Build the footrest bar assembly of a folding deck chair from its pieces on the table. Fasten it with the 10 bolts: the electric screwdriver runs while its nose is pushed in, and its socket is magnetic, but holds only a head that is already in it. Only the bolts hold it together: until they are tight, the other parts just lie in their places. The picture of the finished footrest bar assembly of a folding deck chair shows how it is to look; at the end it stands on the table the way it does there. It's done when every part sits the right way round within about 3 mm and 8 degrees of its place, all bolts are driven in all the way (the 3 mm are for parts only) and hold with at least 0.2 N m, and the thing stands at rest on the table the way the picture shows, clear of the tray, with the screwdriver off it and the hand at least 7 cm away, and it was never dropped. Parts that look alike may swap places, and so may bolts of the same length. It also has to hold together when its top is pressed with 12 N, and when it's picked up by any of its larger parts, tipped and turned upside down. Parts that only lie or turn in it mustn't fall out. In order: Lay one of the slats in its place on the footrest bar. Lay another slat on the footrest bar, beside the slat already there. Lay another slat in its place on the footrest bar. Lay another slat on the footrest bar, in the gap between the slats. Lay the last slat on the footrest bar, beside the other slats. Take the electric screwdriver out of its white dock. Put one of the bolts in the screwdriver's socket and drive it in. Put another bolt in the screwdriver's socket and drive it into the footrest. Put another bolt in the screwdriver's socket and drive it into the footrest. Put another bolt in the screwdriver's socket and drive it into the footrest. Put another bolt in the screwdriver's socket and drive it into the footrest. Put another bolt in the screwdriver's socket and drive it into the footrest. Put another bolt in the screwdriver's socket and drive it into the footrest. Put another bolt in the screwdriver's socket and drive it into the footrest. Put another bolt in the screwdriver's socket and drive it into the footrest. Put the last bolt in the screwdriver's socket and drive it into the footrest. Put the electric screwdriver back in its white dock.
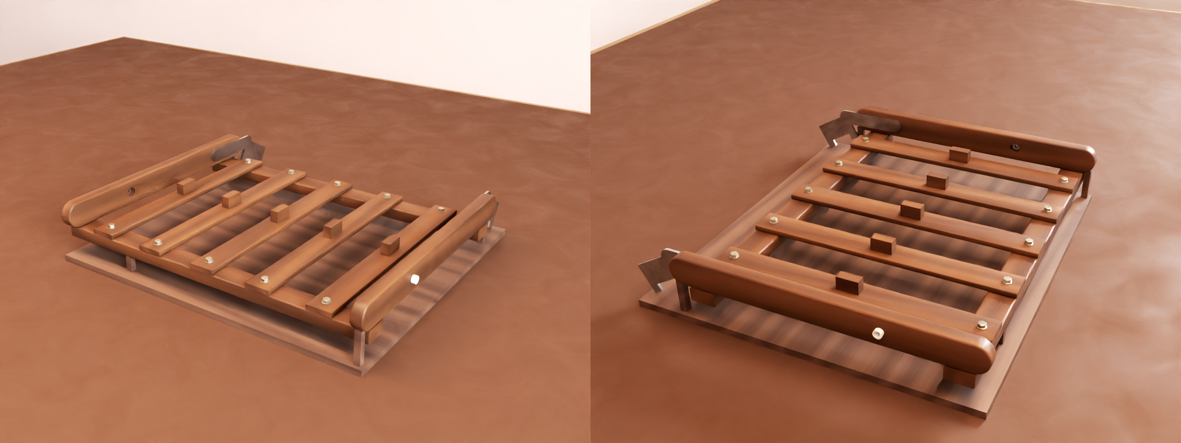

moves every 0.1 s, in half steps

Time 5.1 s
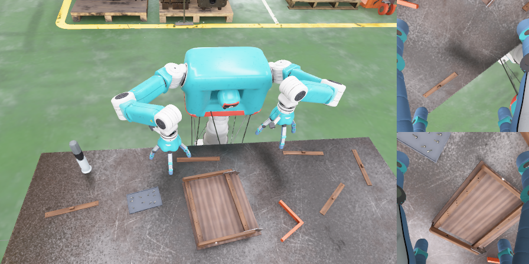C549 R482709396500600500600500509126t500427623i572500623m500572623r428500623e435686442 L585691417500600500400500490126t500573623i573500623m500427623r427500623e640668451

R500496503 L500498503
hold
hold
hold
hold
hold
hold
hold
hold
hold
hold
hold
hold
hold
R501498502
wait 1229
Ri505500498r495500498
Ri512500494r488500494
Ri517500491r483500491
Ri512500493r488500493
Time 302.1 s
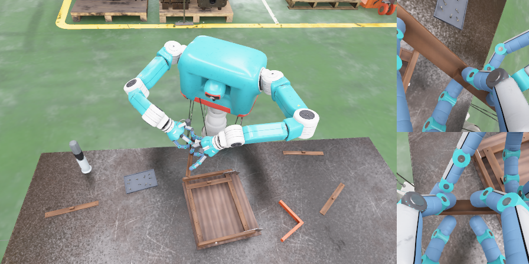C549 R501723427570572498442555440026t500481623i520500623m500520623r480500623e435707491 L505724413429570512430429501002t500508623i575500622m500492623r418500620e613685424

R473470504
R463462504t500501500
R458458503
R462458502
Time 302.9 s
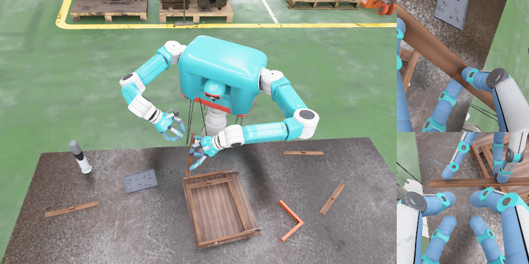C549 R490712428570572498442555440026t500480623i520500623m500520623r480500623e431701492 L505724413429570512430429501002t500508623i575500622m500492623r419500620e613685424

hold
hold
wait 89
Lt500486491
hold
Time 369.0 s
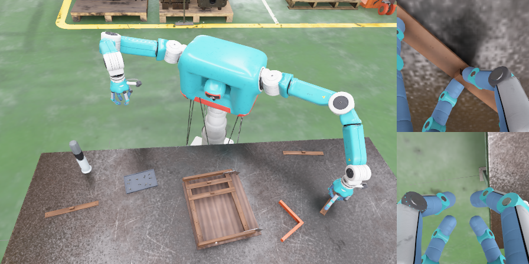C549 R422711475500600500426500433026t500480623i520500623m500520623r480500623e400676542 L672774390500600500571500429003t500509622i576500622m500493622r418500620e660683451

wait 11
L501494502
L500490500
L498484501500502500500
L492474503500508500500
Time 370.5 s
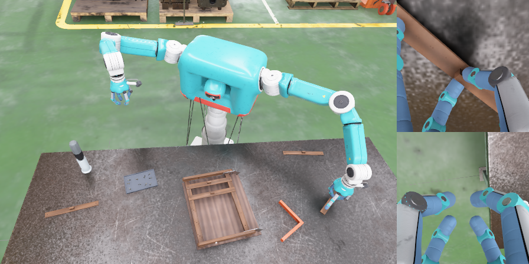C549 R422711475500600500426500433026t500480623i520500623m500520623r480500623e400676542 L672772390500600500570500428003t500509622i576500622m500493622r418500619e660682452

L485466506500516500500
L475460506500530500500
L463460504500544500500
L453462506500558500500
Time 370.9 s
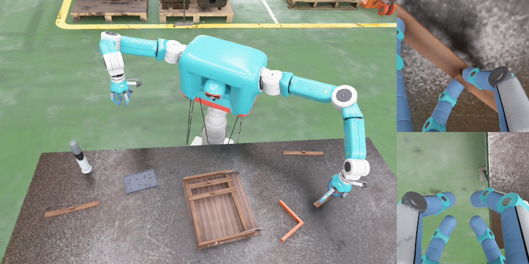C549 R422711475500600500426500433026t500480623i520500623m500520623r480500623e400676542 L665764391500600500548500412003t500509622i576500622m500493622r418500619e662679455

L445464509501566502500
L440466512501568502500
L439470511500568500500
L440472508500570500500
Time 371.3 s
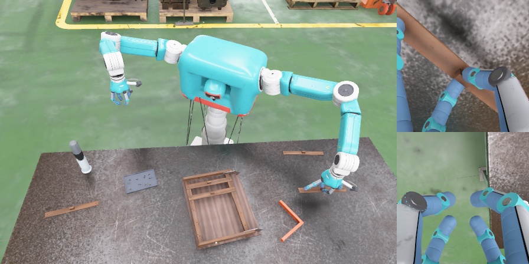C549 R422711475500600500426500433026t500480623i520500623m500520623r480500623e400676542 L651758393500600501498501400003t500509622i576500622m500493622r418500619e663676458

L437472505501570502500
L437472505501570502500
L436474506500570500500e489488491
L435474509500568500500
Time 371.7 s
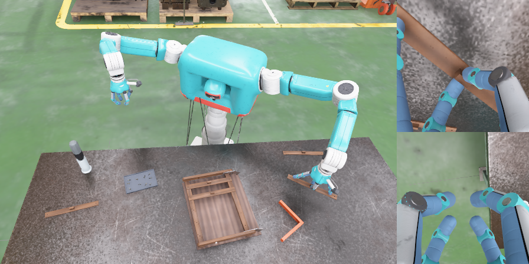C549 R422711475500600500426500433026t500480623i520500623m500520623r480500623e400676542 L637753393500600501447501415003t500509622i576500622m500493622r418500619e662675457

L435474509500568500500
L440480508501570502500
L440482505501570502500
L439484506500568500500
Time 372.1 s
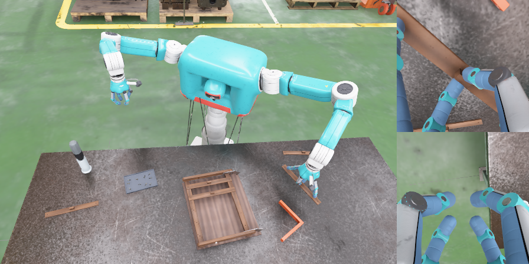C549 R422711475500600500426500433026t500480623i520500623m500520623r480500623e400676542 L623749395501600501411501454003t500509622i576500622m500493622r418500619e659674454

L437486508500568500500
L440486508501570502500
L440488508501570502500
L440488508500570500500e474490477
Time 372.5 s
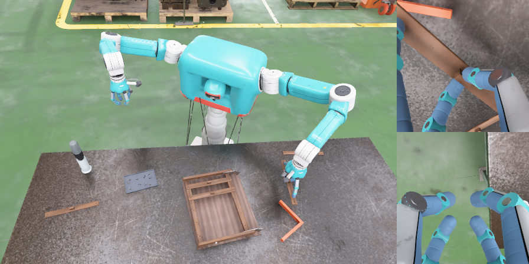C549 R422711475500600500426500433026t500480623i520500623m500520623r480500623e400676542 L610747396501600501400501506003t500509622i576500622m500493622r417500619e655673449

L440486508500570500500
L437486508501568502500
L437490508501568502500
L440494508500570500500
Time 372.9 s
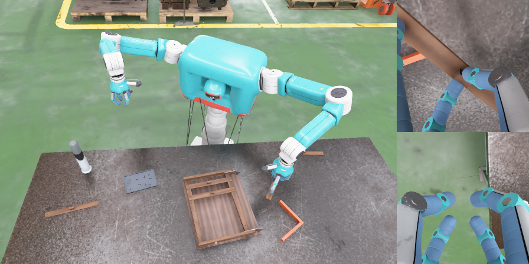C549 R422711475500600500426500433026t500480623i520500623m500520623r480500623e400676542 L596745397501600501417501555003t500509622i576500622m500493622r417500619e649672443

L440494508500570500500
L438494509501568502500e463496475
L438496509501568502500
L438498509501570502500
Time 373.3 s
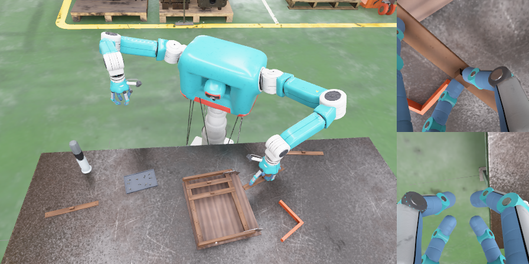C549 R422711475500600500426500433026t500480623i520500623m500520623r480500623e400676542 L582745399501600501456500590003t500509622i576500622m500493622r417500619e641671438

L441500510501568502500
L447500508498558501500
L457500505498548501500
L470498506501534502500e476498490
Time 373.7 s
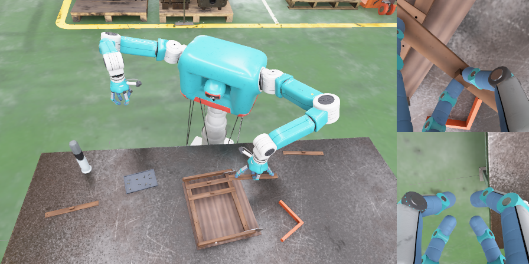C549 R422711475500600500426500433026t500480623i520500623m500520623r480500623e400676542 L571746400501600500497500600003t500509622i576500622m500493622r417500619e633673433

L483498504500520500500
L492496503500510500500
hold
hold
hold
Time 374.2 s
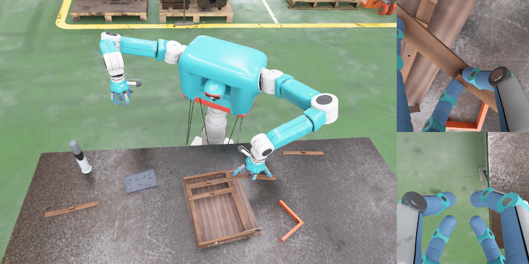C549 R422711475500600500426500433026t500480623i520500623m500520623r480500623e400677541 L570746400501600500503499600003t500509622i576500622m500493622r417500619e631672432

hold
hold
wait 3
R501496504 L498496501 B498500496
R496496512501502502500 L490496500500502500500 B494500487
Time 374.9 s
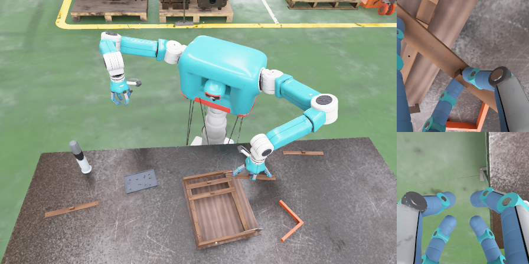C549 R421711477500600500425500433026t500480623i520500623m500520623r480500623e400677542 L569746400501600501504499600003t500509622i576500622m500493622r417500619e631672432

R488496528500506503500 L473496500500506500500 B489500473
R482496544498508501500 L456494499498510501500 B484500460
R478496552499510498500 L447496501498510501500 B479499449
R480496551500510500500 L445498502500510500500 B475498439
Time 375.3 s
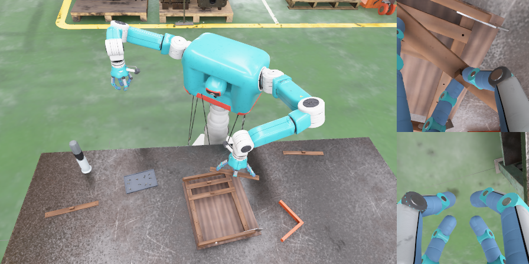C549 R416711506500600500415500447026t500480623i520500623m500520623r480500623e405676570 L549746405501600500521500598003t500509622i576500622m500493622r417500619e617673427

R482496551500510500500 L446498506499510498500 B472497427
R482496554500510500500 L442496509500510500500 B469496415
R486498556500510500500 L442494511498510501500 B468495404
R491496553500510500500 L448496517498510501500 B467494399
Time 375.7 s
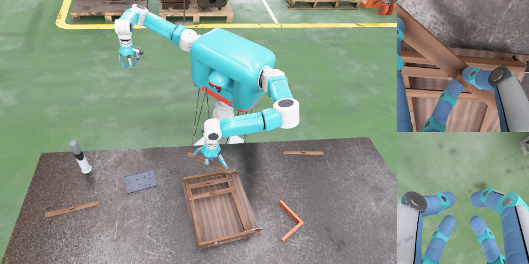C549 R419711552499600500404499471026t500480623i520500623m500520623r480500623e423675615 L520746420501600500546500589002t500508622i576500622m500493622r417500619e593675426

R494496541500508500500 L463496516500508500500 B468492399
R496496522 L479498512 B469490401
R496498505 L495498506 B472488405
R495498493500498500500e497494495 L507498500498498501500e506492501 B475486412
